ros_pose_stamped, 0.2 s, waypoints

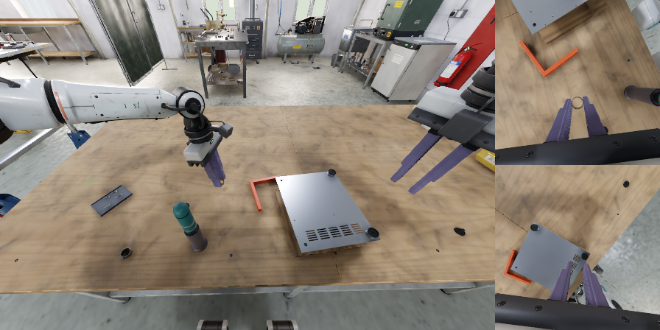R 369 -331 268, 0 0 -100, -87 -50 0, 24. L 502 93 112, -5 -17 -98, -97 26 1, 25. Base. Head 0 45. Camera 151 0 532, 71 0 -71, 0 -100 0
right_pose: {position: {x: 0.3687, y: -0.3310, z: 0.2676}, orientation: {x: 0.866, y: -0.501, z: 0.000, w: 0.002}}
right_gripper: {position: 0.0238}
left_pose: {position: {x: 0.5022, y: 0.0930, z: 0.1123}, orientation: {x: 0.607, y: -0.790, z: 0.051, w: 0.070}}
left_gripper: {position: 0.0245}
base: {forward: 0.0000, left: 0.0000, turn_left: 0.000}
head: {pan: 0.000, tilt: 0.787}

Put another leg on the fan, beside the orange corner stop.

right_pose: {position: {x: 0.3687, y: -0.3310, z: 0.2674}, orientation: {x: 0.866, y: -0.501, z: 0.000, w: 0.001}}
left_pose: {position: {x: 0.5110, y: 0.0411, z: 0.1129}, orientation: {x: 0.607, y: -0.790, z: 0.055, w: 0.069}}
left_gripper: {position: 0.0000}
base: {forward: -0.0003, left: 0.0000, turn_left: 0.000}
